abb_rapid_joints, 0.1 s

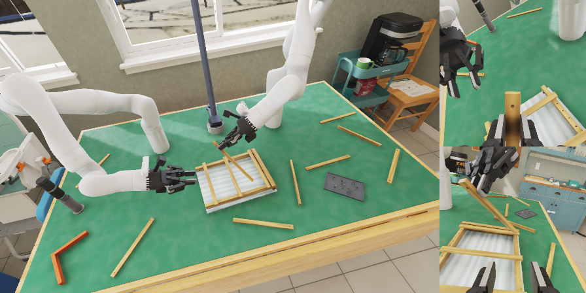R joints -44 54 -36 112 -50 59 -23, 451 -174 190, 0 96 -29, 98 5 18, 38. L joints -5 24 -31 120 -64 40 150, 371 -19 238, -5 -77 -64, -87 35 -35, 15. Camera 908 -96 795, -69 8 -72, 21 97 -10
T_ROB_R: MoveAbsJ [-43.5,53.9,-35.6,112.2,-50.3,58.5,-22.6], vmax, fine, tool0;
T_ROB_R: g_MoveTo 37.8;
T_ROB_L: MoveAbsJ [-4.6,23.8,-30.7,119.8,-63.5,39.8,149.5], vmax, fine, tool0;
T_ROB_L: g_MoveTo 14.8;

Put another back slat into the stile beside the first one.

T_ROB_R: MoveAbsJ [-42.0,49.1,-32.4,107.4,-44.1,59.7,-25.7], vmax, fine, tool0;
T_ROB_L: MoveAbsJ [6.0,22.7,-27.6,117.1,-50.4,33.8,141.2], vmax, fine, tool0;
T_ROB_L: g_MoveTo 0.4;
